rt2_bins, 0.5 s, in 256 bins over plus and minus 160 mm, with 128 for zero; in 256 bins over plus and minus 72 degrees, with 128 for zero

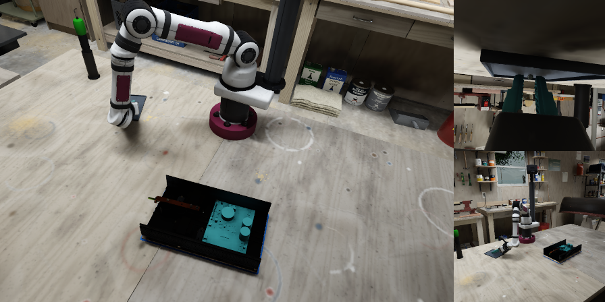R 78 -377 777, -75 -47 -47, 53 -85 0, 13. Camera 760 214 1432, -67 -20 -72, -36 93 8

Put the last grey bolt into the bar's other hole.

0 128 128 130 128 128 128 254
